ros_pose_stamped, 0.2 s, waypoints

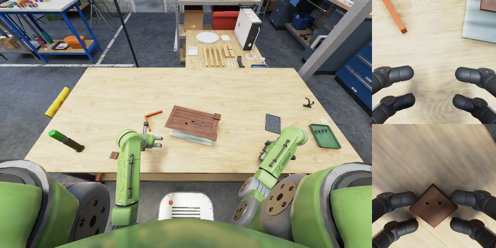R 369 -465 4, 0 0 -100, -77 64 0, 38, tips 18 -27 131, 18 27 131, -18 26 131, -18 -27 131. L 422 192 94, 45 -7 -89, -15 -99 0, 44, tips 18 30 131, 18 -30 131, -18 -30 131, -18 31 131. Base. Camera 102 0 757, 55 1 -84, 1 -100 0
right_pose: {position: {x: 0.3689, y: -0.4649, z: 0.0045}, orientation: {x: 0.424, y: -0.906, z: 0.000, w: 0.002}}
right_gripper: {position: 0.0376}
right_thumb: {thumb_x: 0.0181, thumb_y: -0.0270, thumb_z: 0.1308}
right_index: {index_x: 0.0184, index_y: 0.0266, index_z: 0.1305}
right_middle: {middle_x: -0.0184, middle_y: 0.0265, middle_z: 0.1308}
right_ring: {ring_x: -0.0184, ring_y: -0.0271, ring_z: 0.1308}
left_pose: {position: {x: 0.4221, y: 0.1924, z: 0.0942}, orientation: {x: 0.970, y: -0.071, z: 0.233, w: 0.018}}
left_gripper: {position: 0.0443}
left_thumb: {thumb_x: 0.0184, thumb_y: 0.0303, thumb_z: 0.1307}
left_index: {index_x: 0.0184, index_y: -0.0300, index_z: 0.1309}
left_middle: {middle_x: -0.0184, middle_y: -0.0299, middle_z: 0.1311}
left_ring: {ring_x: -0.0184, ring_y: 0.0308, ring_z: 0.1310}
base: {forward: 0.0000, left: 0.0000, turn_left: 0.000}

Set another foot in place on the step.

right_pose: {position: {x: 0.3687, y: -0.4654, z: -0.0034}, orientation: {x: 0.424, y: -0.906, z: 0.001, w: 0.001}}
right_index: {index_x: 0.0184, index_y: 0.0268, index_z: 0.1306}
right_middle: {middle_x: -0.0184, middle_y: 0.0267, middle_z: 0.1309}
right_ring: {ring_x: -0.0184, ring_y: -0.0265, ring_z: 0.1309}
left_pose: {position: {x: 0.4223, y: 0.1925, z: 0.0942}, orientation: {x: 0.970, y: -0.071, z: 0.233, w: 0.018}}
left_gripper: {position: 0.0439}
left_thumb: {thumb_x: 0.0184, thumb_y: 0.0302, thumb_z: 0.1307}
left_index: {index_x: 0.0184, index_y: -0.0302, index_z: 0.1308}
left_middle: {middle_x: -0.0184, middle_y: -0.0300, middle_z: 0.1310}
left_ring: {ring_x: -0.0184, ring_y: 0.0309, ring_z: 0.1309}
base: {forward: 0.0001, left: 0.0001, turn_left: 0.000}
